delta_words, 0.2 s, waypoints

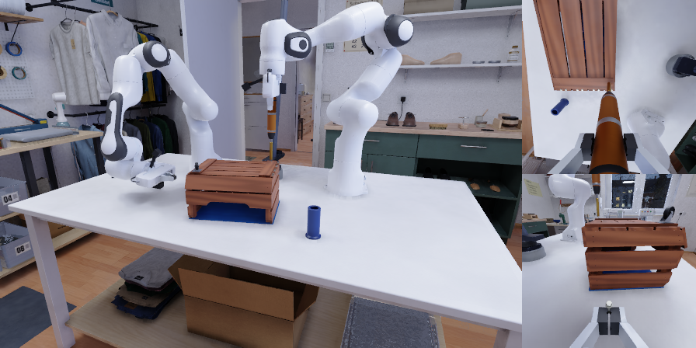R -360 373 1186, 97 11 -22, -22 0 -98, 2. L 36 94 1147, -3 100 -1, 17 1 99, 31. Camera 468, 0 29 96, 100 1 0

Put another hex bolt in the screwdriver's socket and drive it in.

R near 1 tipaway 0 open 1 L left 54 up 11 away 45 tipaway 0 close 31
